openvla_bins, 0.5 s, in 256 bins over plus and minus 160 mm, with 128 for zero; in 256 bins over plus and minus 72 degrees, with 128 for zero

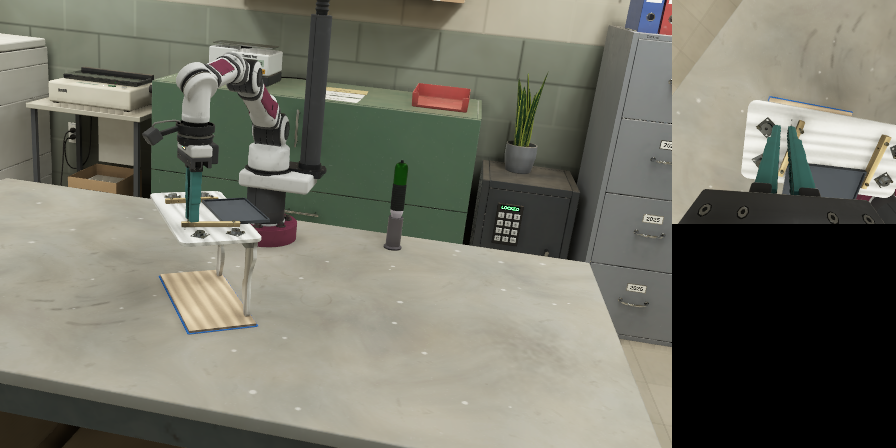R -268 -19 1374, -10 94 32, -49 -33 81, 9. Camera 669, 9 -94 -32

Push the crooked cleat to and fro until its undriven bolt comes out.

134 129 124 128 133 129 157
